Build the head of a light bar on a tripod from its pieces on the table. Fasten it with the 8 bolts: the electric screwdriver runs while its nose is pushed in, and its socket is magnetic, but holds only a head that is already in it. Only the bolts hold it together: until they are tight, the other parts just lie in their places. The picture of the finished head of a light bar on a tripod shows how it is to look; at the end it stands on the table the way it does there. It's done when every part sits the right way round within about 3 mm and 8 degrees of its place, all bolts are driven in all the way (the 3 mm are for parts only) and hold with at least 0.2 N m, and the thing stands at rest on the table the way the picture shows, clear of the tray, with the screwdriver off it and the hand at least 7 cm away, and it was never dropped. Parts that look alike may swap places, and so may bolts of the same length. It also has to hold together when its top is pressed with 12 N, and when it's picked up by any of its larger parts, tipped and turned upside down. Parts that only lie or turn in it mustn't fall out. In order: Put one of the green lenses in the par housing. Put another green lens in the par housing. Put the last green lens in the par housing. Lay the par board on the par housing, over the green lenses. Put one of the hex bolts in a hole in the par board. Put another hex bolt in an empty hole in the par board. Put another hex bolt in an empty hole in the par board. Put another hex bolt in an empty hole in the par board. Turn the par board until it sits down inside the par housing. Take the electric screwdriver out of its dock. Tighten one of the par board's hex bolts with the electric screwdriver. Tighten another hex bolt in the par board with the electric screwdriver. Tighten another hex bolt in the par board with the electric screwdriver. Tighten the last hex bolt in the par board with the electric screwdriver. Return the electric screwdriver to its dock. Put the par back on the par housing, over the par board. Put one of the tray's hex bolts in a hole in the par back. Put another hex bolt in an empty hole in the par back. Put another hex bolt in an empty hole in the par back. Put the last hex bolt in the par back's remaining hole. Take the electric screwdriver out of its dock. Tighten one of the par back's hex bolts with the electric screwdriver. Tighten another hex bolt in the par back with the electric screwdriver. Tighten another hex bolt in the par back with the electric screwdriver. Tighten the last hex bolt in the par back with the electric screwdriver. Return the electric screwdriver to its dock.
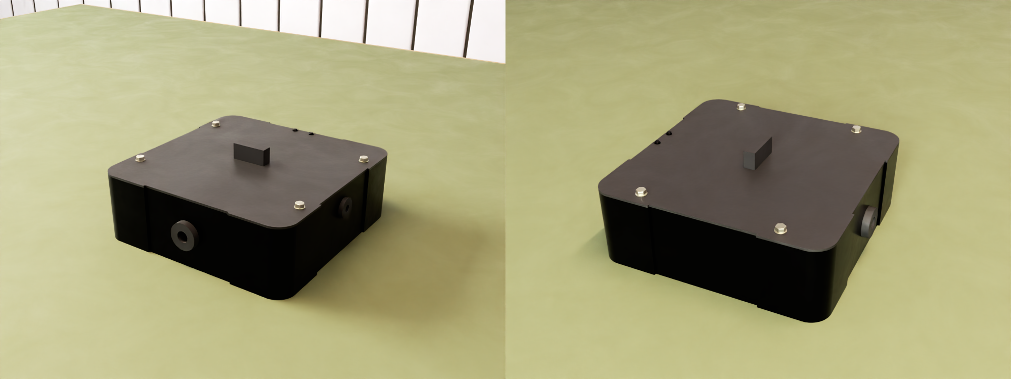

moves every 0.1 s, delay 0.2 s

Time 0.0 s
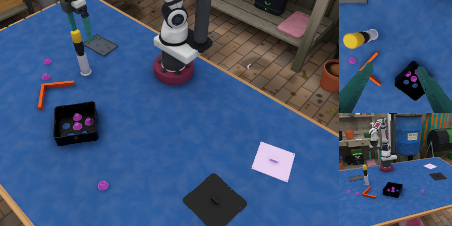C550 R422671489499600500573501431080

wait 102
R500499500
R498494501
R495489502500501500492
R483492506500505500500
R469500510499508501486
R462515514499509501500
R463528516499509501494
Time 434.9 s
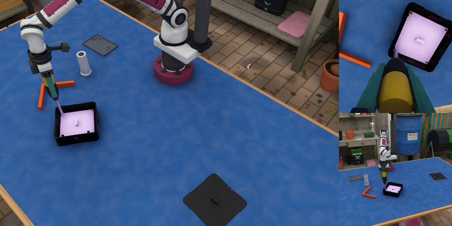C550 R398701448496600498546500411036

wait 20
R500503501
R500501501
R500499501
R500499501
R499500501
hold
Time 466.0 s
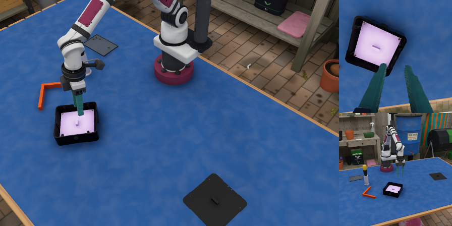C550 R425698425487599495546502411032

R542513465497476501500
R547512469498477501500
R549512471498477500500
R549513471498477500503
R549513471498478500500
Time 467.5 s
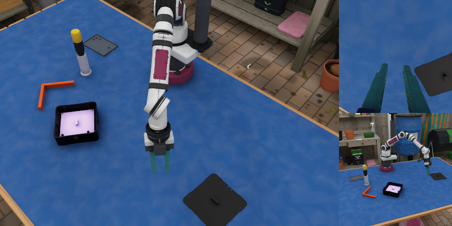C550 R495717376502598479599501514027

R552511474498478498497
R553511478498478498500
R552510483498479498500
R548509489498482498500
R540509494498486499500
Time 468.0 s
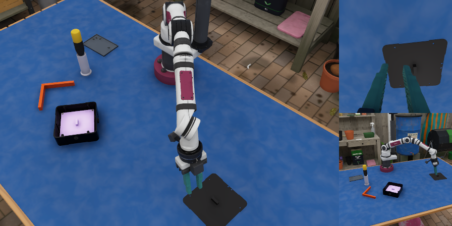C550 R518722365510597479588501547027

R527511497498491499500
R515512498499495499500
R506508499
hold
hold
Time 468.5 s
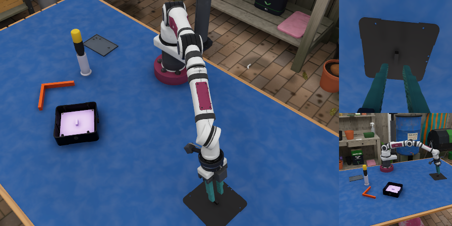C550 R534727361516597480576501565027

hold
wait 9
R500501500500500500495
R499505500
R499511501
R499514501
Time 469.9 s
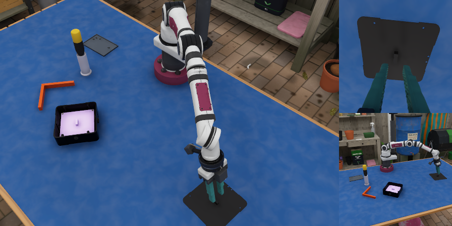C550 R535728361516597480576501565027

R499515501
R499513500
R500510500500500500503
R500506500
R500502500499500500496
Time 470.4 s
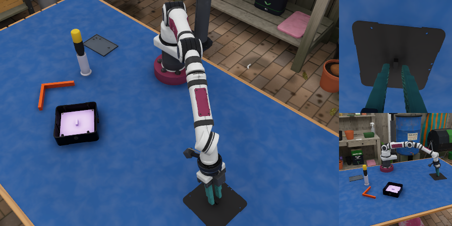C550 R534734362517597480576501565022

R500500500
R501500500500500500500
hold
R500500500
hold
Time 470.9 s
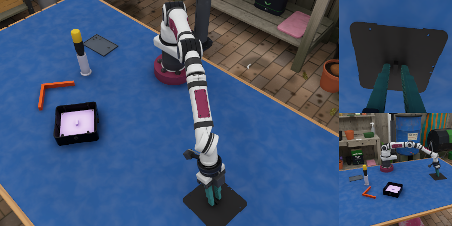C550 R535736362517596479576501565020

hold
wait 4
R500500500500500500480
hold
hold
hold
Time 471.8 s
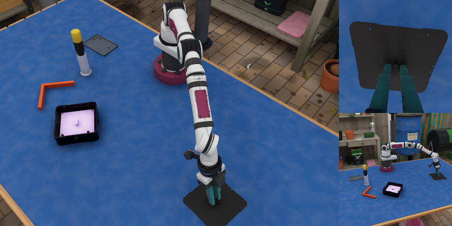C550 R535736362516596479576501565009

hold
hold
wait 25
R500498500
R500490500
R499478500
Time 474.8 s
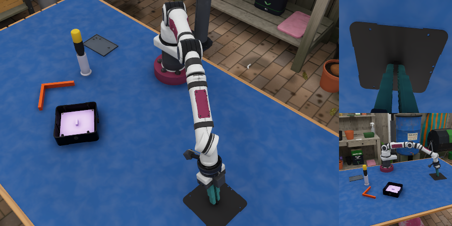C550 R534736362516596479576501565007

R494464500500501500500
R489455500
R483450501500501500500
R479449502500502500500
R475449502
